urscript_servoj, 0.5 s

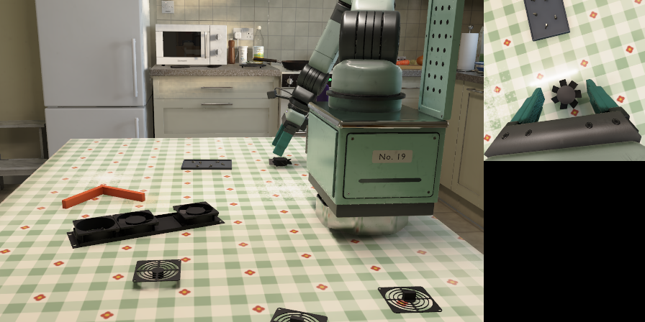R joints 111 57 28 119 22 5 69, 109 -449 58, 41 -9 -91, -12 -99 4, 82. Camera 362 1009 400, -10 -96 -25, -100 10 1
servoj([1.9359, 0.9948, 0.4868, 2.0761, 0.3867, 0.0812, 1.2053])
rq_move(33)

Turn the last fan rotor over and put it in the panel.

servoj([1.6748, 0.9647, 0.2780, 1.8583, 0.0794, 0.5203, 0.9524])
